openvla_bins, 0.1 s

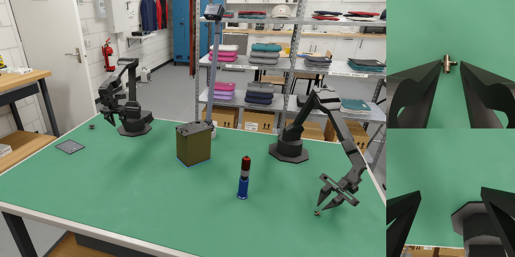R -392 -22 1348, 19 80 57, -92 -5 38, 62. L 497 300 976, -56 79 24, -45 -53 72, 19. Camera 1507, 0 -89 -45

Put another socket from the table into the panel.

115 127 138 135 140 133 238 128 131 129 129 125 128 76
